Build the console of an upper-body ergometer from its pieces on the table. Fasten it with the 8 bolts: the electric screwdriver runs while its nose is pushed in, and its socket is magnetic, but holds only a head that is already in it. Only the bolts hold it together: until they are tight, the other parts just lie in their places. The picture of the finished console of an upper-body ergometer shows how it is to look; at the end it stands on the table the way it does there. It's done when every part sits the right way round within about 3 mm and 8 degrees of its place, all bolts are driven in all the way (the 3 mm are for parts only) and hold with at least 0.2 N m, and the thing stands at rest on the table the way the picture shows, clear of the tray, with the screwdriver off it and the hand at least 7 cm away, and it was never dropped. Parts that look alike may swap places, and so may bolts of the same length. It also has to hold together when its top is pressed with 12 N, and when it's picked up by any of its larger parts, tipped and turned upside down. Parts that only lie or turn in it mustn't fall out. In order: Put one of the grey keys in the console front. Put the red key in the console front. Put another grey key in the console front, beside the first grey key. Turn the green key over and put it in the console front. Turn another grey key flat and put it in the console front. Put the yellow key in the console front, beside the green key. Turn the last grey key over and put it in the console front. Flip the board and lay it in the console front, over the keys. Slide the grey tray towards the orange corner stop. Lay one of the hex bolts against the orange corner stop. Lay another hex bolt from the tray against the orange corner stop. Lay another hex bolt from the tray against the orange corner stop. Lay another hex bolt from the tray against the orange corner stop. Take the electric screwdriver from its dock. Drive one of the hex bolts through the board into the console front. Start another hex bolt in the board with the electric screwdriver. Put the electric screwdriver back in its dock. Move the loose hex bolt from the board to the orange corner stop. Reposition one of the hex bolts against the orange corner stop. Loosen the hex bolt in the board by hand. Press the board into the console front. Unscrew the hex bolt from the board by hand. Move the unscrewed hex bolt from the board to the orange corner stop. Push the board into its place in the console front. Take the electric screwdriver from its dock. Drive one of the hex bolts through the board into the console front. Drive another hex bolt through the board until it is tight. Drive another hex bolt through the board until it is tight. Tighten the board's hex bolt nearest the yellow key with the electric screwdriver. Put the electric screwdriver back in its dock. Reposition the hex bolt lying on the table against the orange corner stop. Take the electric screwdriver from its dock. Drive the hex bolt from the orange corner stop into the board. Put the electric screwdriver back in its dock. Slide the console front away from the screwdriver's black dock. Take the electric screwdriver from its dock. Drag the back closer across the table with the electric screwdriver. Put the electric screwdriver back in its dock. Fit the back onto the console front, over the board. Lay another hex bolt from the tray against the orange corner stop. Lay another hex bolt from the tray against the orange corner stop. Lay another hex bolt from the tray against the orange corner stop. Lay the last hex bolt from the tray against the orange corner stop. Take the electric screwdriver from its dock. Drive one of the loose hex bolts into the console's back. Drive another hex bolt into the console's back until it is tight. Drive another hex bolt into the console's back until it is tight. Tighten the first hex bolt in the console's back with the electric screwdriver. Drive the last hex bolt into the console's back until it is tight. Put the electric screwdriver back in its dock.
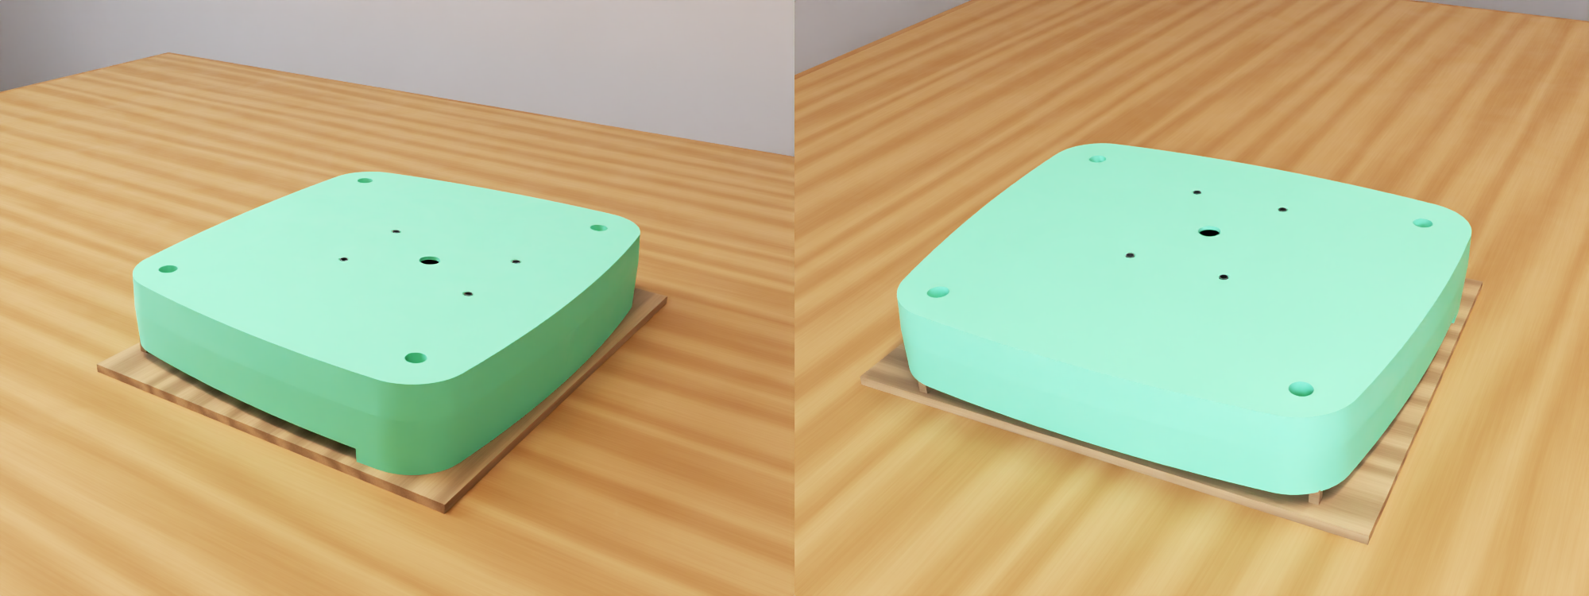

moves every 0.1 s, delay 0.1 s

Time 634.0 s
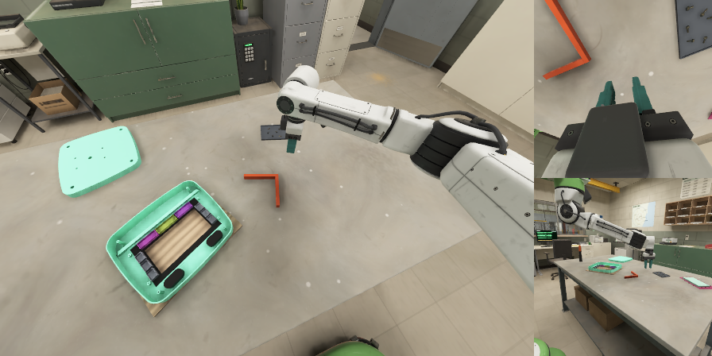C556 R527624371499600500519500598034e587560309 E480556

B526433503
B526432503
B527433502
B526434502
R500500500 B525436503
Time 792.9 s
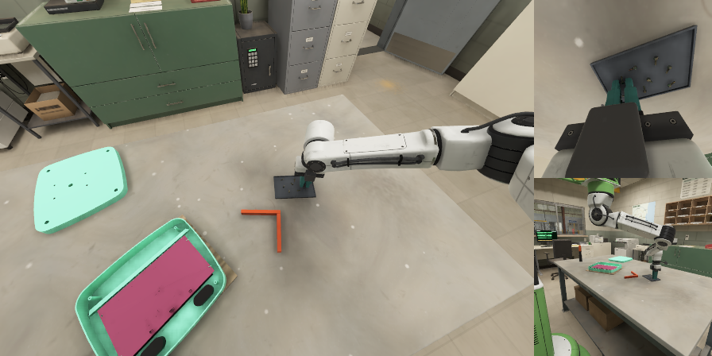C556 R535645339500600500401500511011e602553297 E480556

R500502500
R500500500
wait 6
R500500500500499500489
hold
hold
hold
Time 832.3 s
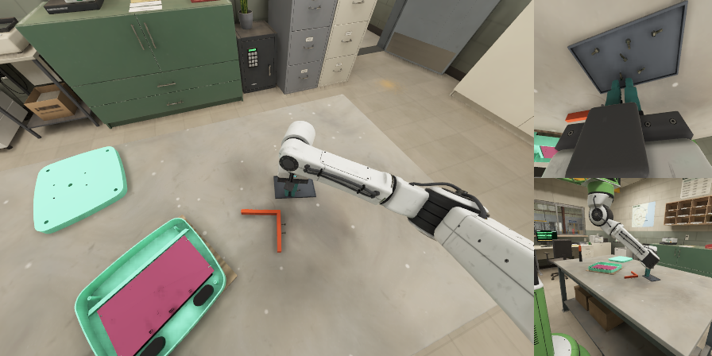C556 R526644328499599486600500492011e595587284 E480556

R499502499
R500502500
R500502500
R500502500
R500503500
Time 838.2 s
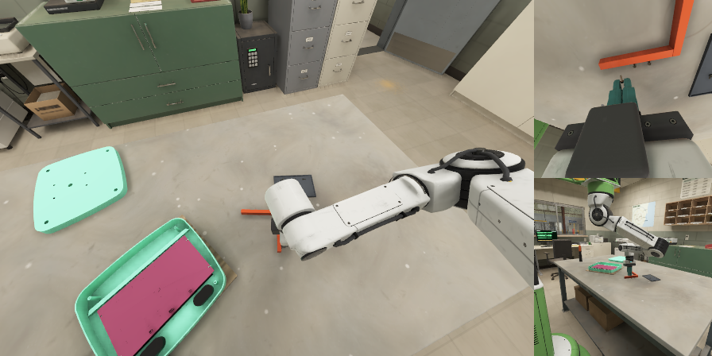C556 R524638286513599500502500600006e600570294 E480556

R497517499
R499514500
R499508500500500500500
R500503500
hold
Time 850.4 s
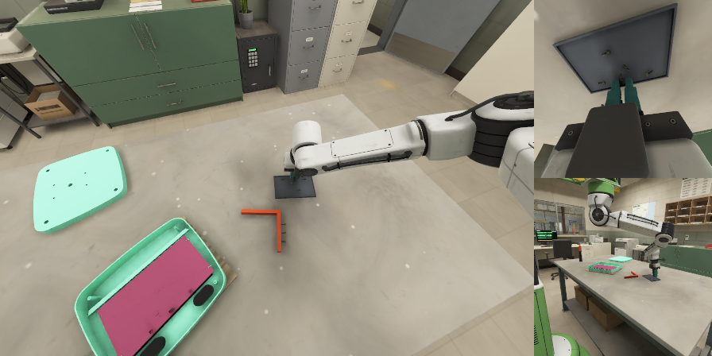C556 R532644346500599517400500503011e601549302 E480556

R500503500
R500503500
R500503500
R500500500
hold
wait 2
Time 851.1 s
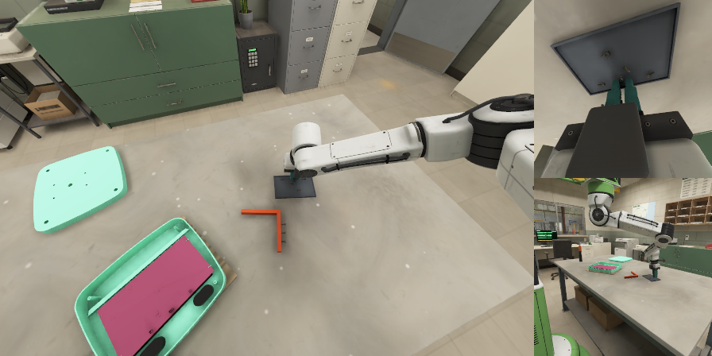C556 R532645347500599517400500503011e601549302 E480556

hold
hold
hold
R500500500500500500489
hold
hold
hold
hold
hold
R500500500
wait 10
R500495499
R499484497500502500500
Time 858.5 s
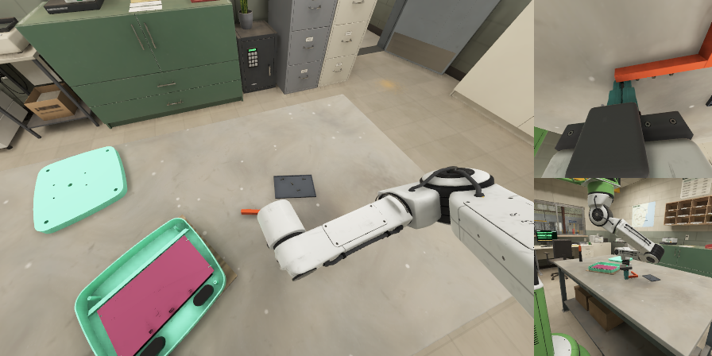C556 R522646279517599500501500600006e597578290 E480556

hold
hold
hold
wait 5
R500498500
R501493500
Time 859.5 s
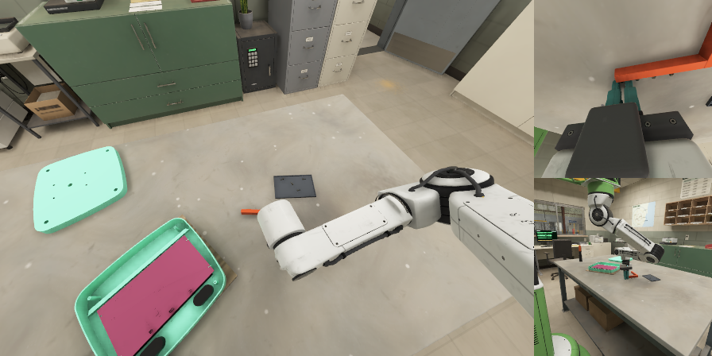C556 R522645279517599500501500600010e597578290 E480556

R501486500500500500540
R499478502500500500540
R495473507500500500540e495480516
R488472518500500500540e488471524
R483475528500500500540
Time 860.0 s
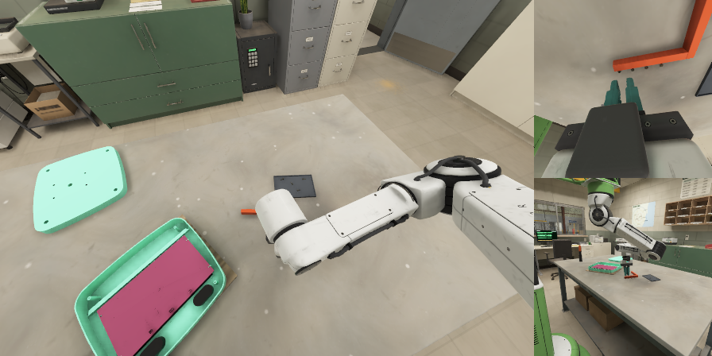C556 R520634283517599500501500600023e595571296 E480556

R484481525499500500540e485475519
R489487517500500500540e488474517
R494493509500501500535
R498498503
R500500501500500500500
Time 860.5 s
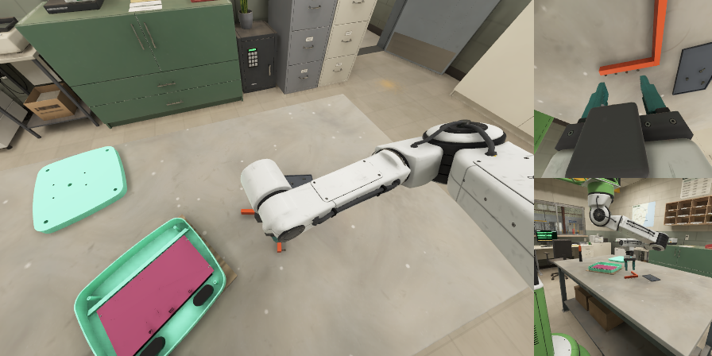C556 R515628291517598499502500600068e590562302 E480556

hold
hold
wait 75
R500496499
R500484499
R499471499500499500484e499478508
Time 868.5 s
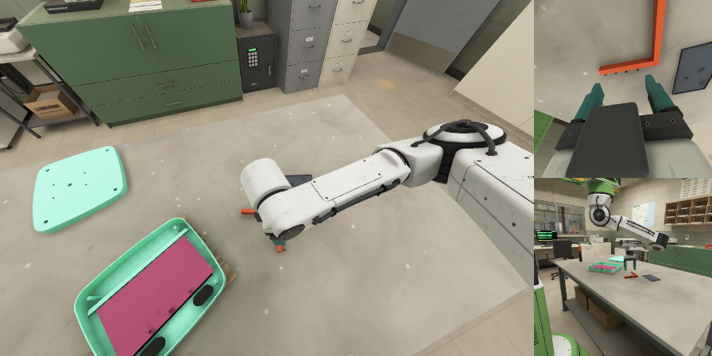C556 R515626291517598500502500600076e590561303 E480556

R494460499499495500500e492458516
R487455498498490501500
R479454496497484501500e479465515
R475455495497479501500
R473456495497477501500e472465512
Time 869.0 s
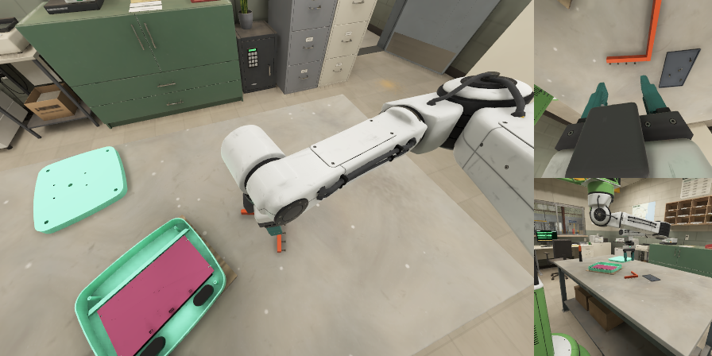C556 R507604289516599500480503598060e582543310 E480556

R473458496496477501500e472455510
R471458496496476501500
R468460495496474502500e470470504
R465466494496471502500
R461475494496468502500
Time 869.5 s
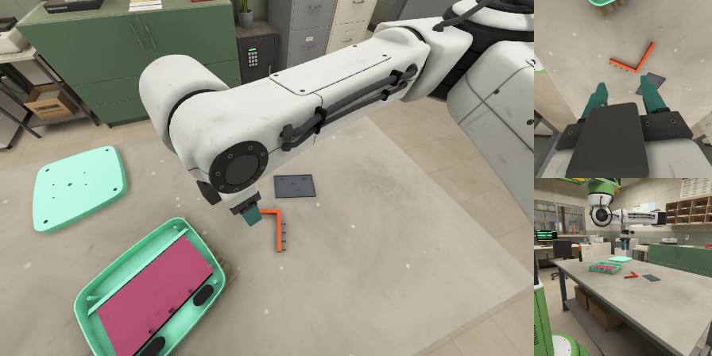C556 R494584287513599501443507582060e569526313 E480556

R460486493496466502500
R459491493496465502500
R459496493496465502500
R458499493497465502500
R459500493497465503500e464503493
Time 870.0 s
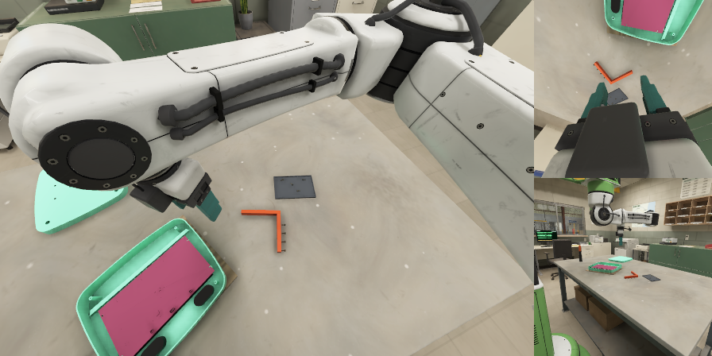C556 R464578285510600500404509527060e539526313 E480556

R458500493497465503500
R458500494498465502500
R457500494498465502500e464502489
R458501494498465503500
R459500494498465503500
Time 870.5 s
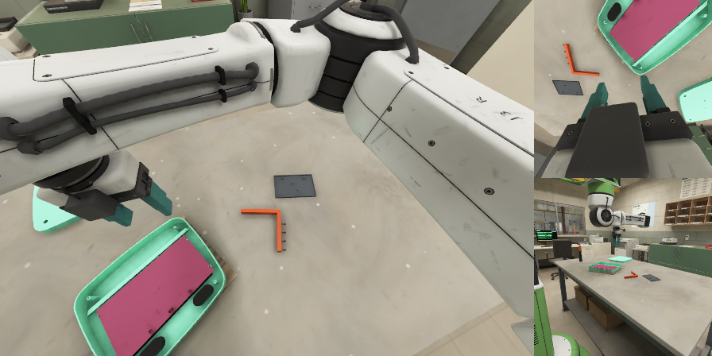C556 R448578280505600500407505464060e526527307 E480556

R459501494499465503500
R458499494499465503500e467498483
R459500494499466503500
R463500493499469503500
R473502495500476502500
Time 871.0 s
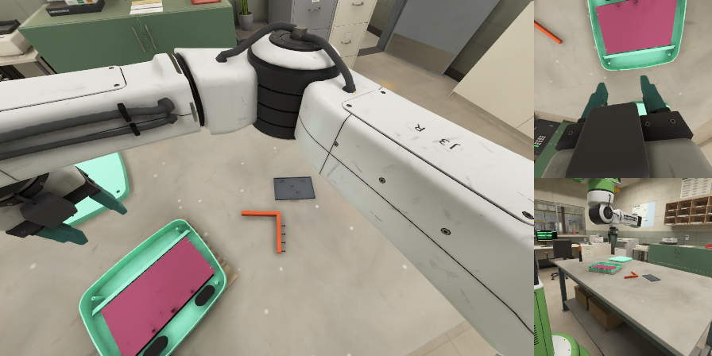C556 R421581279501600499445500417060e503530301 E480556

R482499497500484502500
R492499499500492501500
R497500499
hold
hold
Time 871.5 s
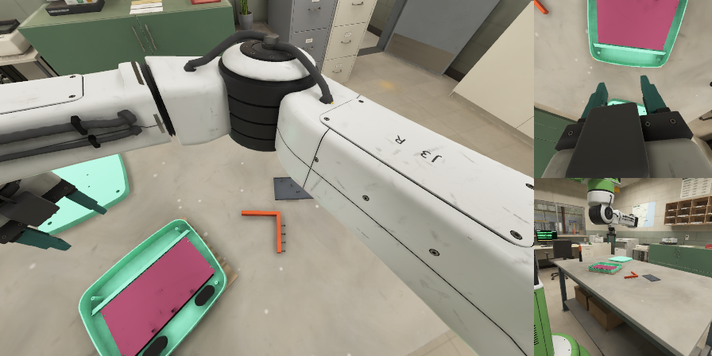C556 R416581278500600500458500409060e499530298 E480556

hold
B500501500
B499504500
B497509500
B496514500
B495518500
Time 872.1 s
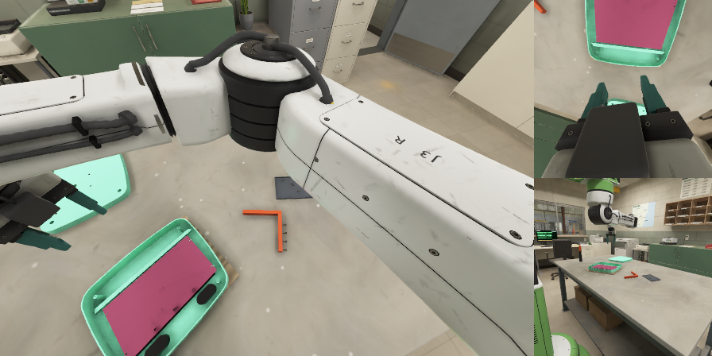C556 R415582277500600500457499410060e498531296 E480556

B494522500
B492526500
B491530500
B490534500
B489537500
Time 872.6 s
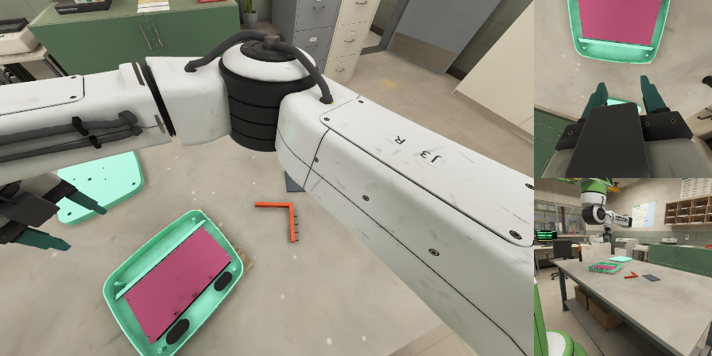C556 R414581275500600500459499409060e497530295 E480556

B488540500
B487543500
B487545500
B487547500
B486549500
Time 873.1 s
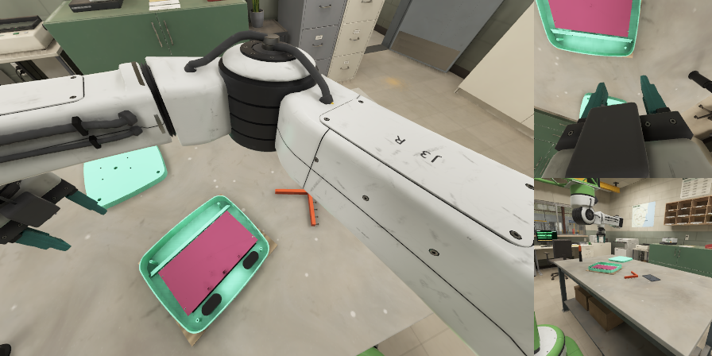C556 R412582276500600500457499410060e494531293 E480556

B485550500
B485551500
B485551500
B485551501
R501499500 B485551501
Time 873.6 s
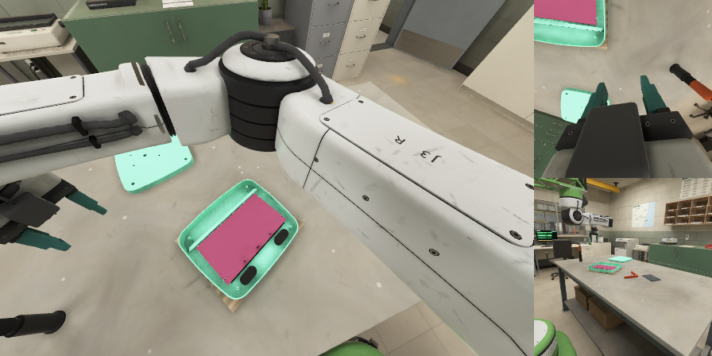C556 R412579276500600500457500410060e496528296 E480556

B485550500
B486549500
B486547500
B487545500
B488542500
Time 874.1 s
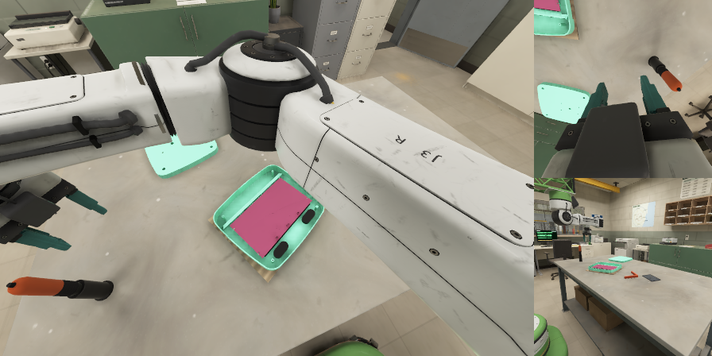C557 R411583273500600500458500409060e493532291 E480556

B488539500
B489537500
B490534500
B492530500
B493525500
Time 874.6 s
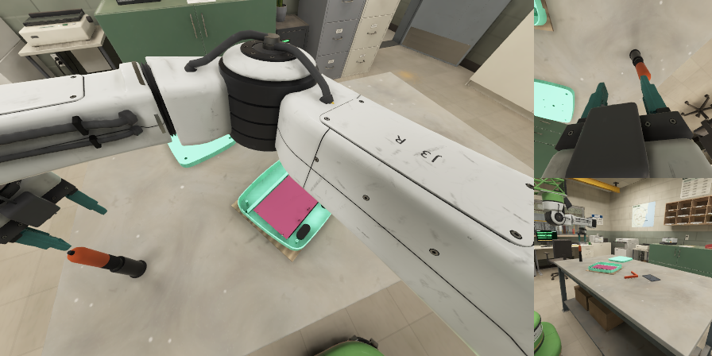C556 R415580279500600500457500410060e499529298 E480556

B493521500
B495518500
B496513500
B497508500
hold
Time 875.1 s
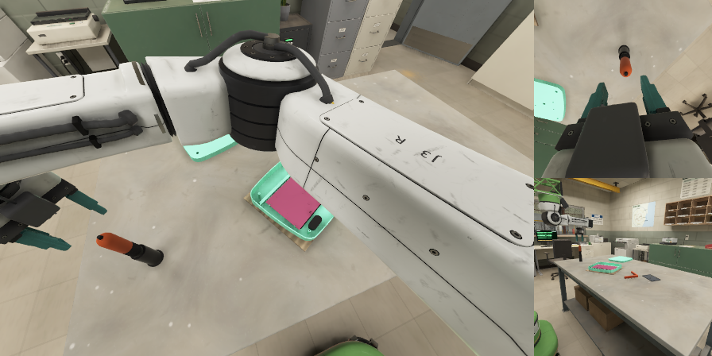C556 R415581277500600500457500409060e499530296 E480556

hold
hold
hold
hold
hold
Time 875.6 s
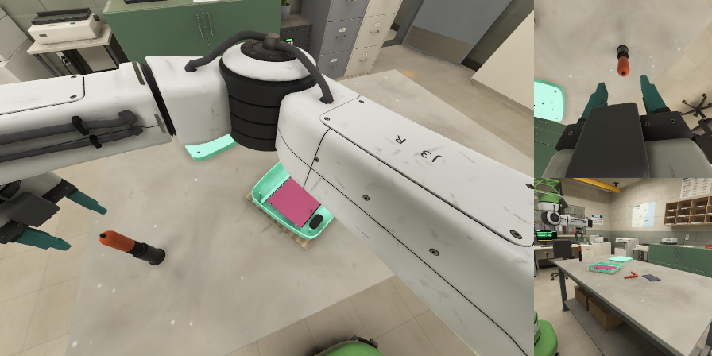C556 R416581278500600500457500410060e500530297 E480556

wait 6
R500504500
R499510499
R499513499
R499512499
R500508500
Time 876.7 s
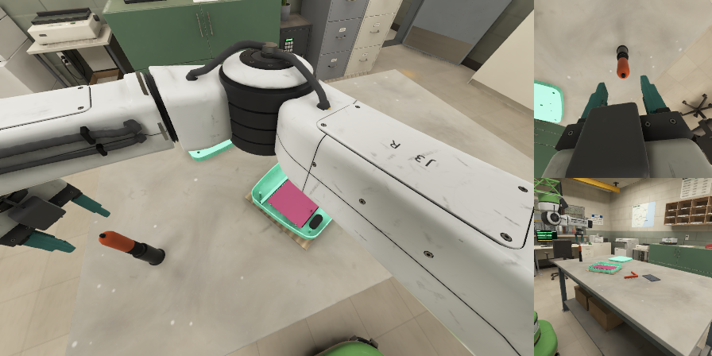C556 R416585277500600500457500410060e500533296 E480556

hold
hold
hold
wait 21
R500503500500500500486
R500511500
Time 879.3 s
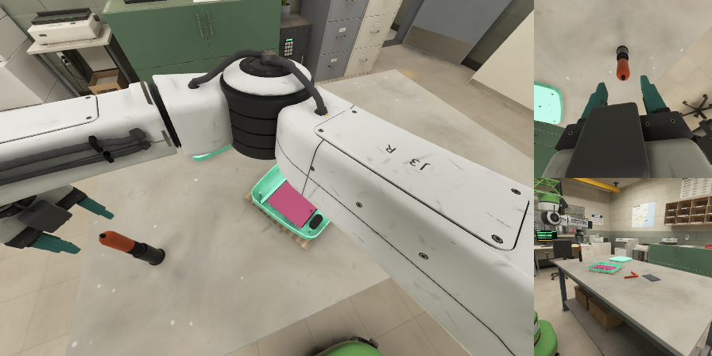C556 R416587277500600500457500410060e500534296 E480556

R500519499
R500523499
R501524499
R500523500e499509498
R500522500
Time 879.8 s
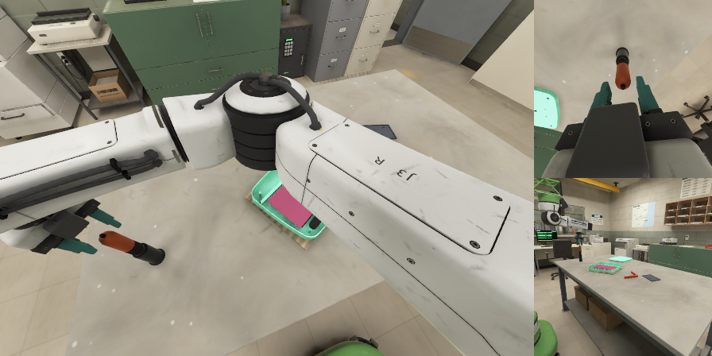C556 R416597277500600499457500410046e500540295 E480556

R500521500
R501521500
R501519501
R500514501
R500507500
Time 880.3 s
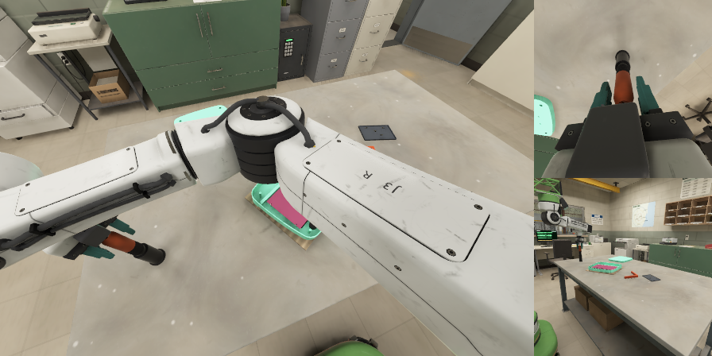C556 R416609278500600500457500410046e500546294 E480556

hold
hold
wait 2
R500499500500500499460
R500500500500500499460
R500500499500500500460
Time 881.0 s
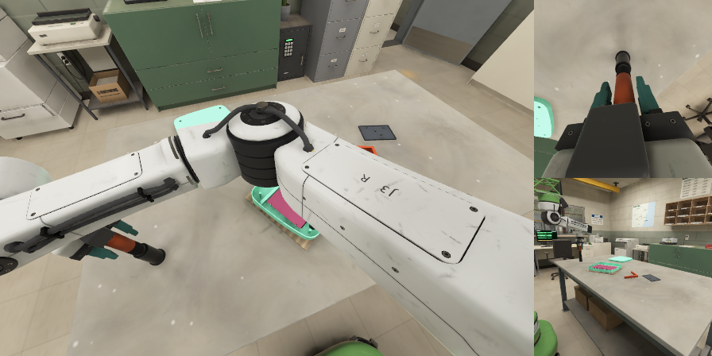C556 R416610278501600500457500410046e500546294 E480556

hold
R500499500500500500463
hold
hold
hold
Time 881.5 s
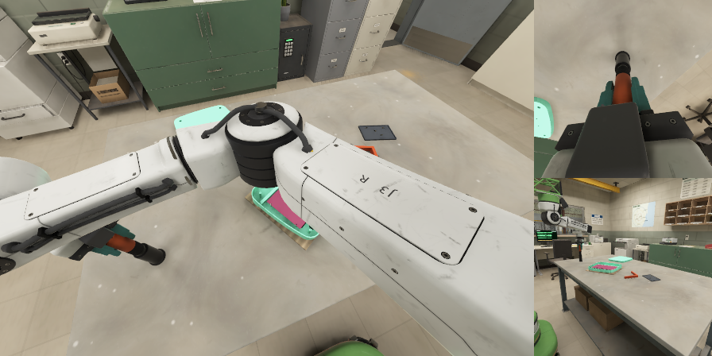C556 R416610277501600499457499410030e500546294 E480556

hold
hold
R500499500501500500500
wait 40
R500498501
R500491501
R500483501
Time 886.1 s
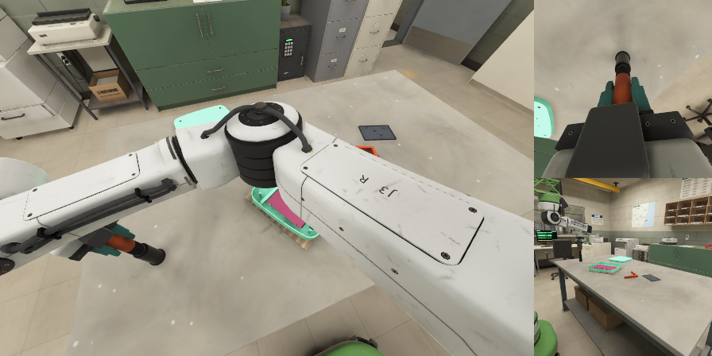C556 R416609278501600500457500410030e500546294 E480556

R500478500500500501500
R501475499
R501469499e500481504
R500463499
R500461498
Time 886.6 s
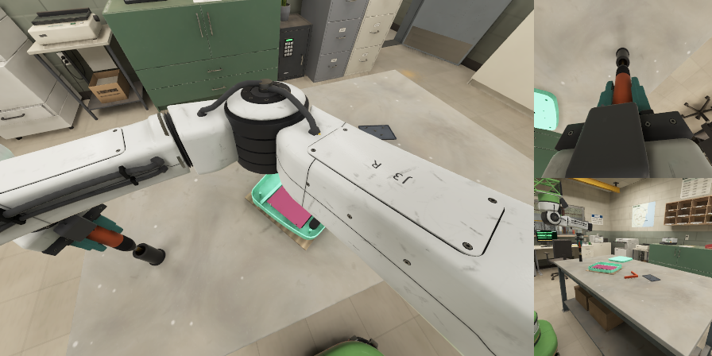C556 R416595277500600500457500410030e500538296 E480556

R502463500500502500500
R508473509498509499500
R515486520496517498500
R523500529494525497500e523502515
R528509534494530497500
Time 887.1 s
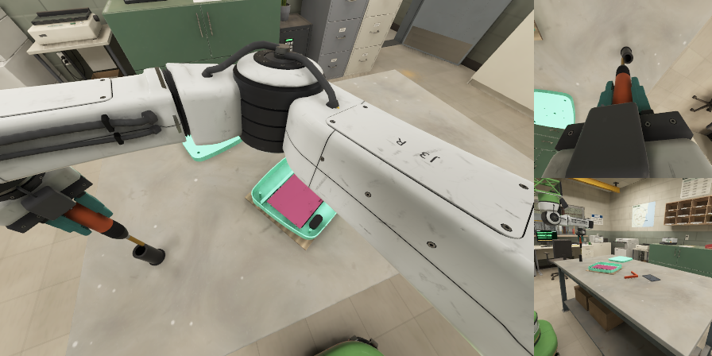C556 R420583282501600496442497418030e503533298 E480556

R530513536494533496500
R530513534493533496500e532511516
R530512533493533496500
R532512531493533495500
R532511529493532495500
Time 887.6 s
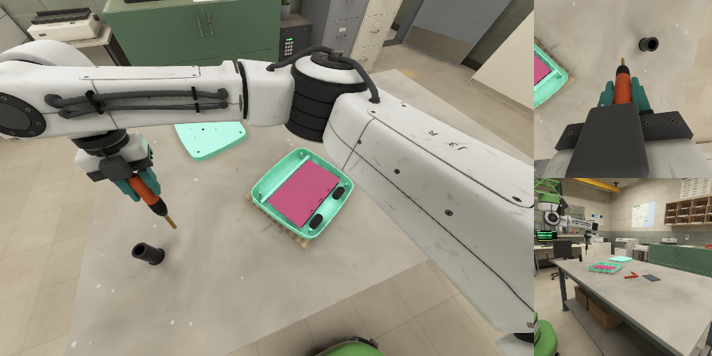C556 R437590302501598481404496471030e522539308 E480556

R532510528493532495500e533509510
R533507527493532494500
R533505525492532494500
R534504524492532494500e535507505
R535504523492532494500
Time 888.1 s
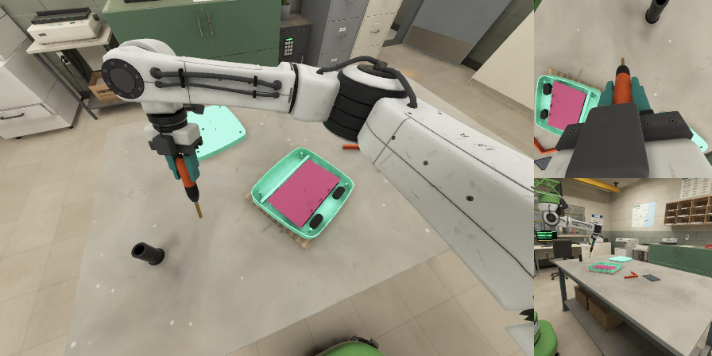C556 R453594315497595469403504523030e536543312 E480556

R536504521491531493500
R535504519491531493500e535506502
R534503518491531493500
R534503517490531493500
R533503516489531493500e533506497
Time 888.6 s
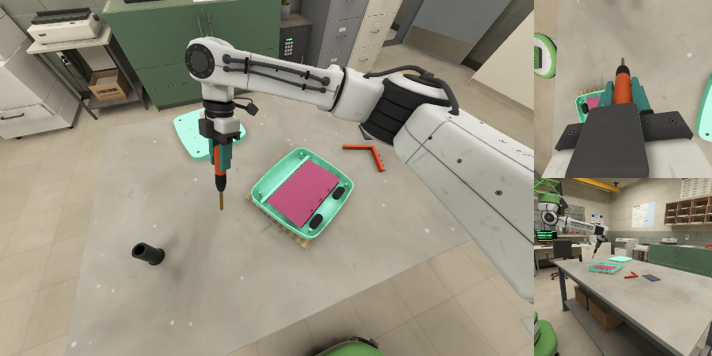C556 R471597325487590459432522570030e554547313 E480556

R533503515489530493500
R533503514489530493500
R534504513488530493500e533506493
R534504512488529493500
R533504510487529493500
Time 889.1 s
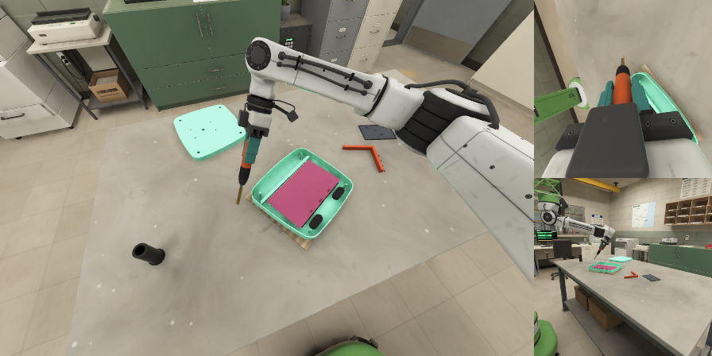C556 R490600333471583451486547587030e575551309 E480556

R533505508486529493500e532506490
R533505507486528493500
R533505506486528493500
R532505506485528493500
R532505505484527494500e529505485
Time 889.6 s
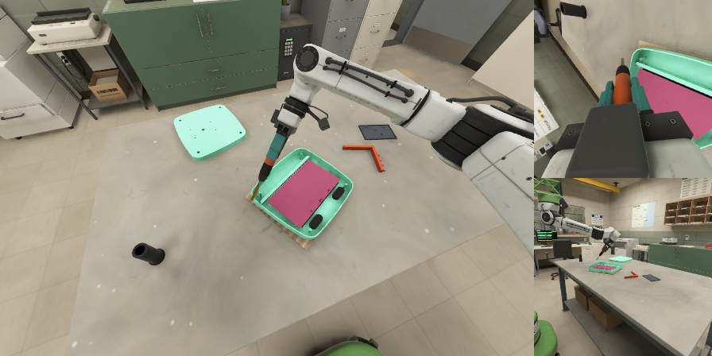C556 R507603336455574450535566567030e592555302 E480556

R531506505484527494500
R532505505484527495500
R533505505483526495500
R532505504482526495500e525504482
R530506502482525496500
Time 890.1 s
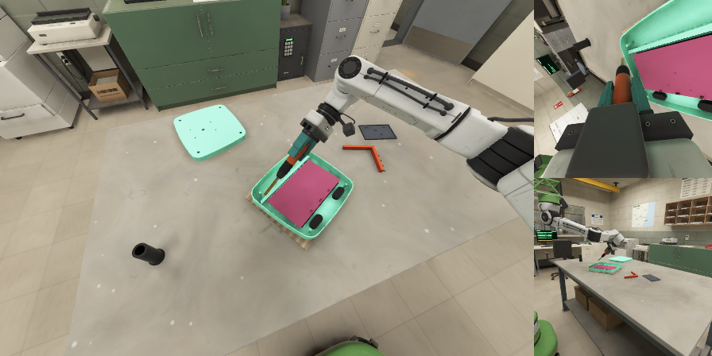C556 R524606339439565455564574520030e606558293 E480556

R531505500482525497500
R532505500481525497500
R532504500480524498500e523502478
R532504500480523498500
R532503499480523499500
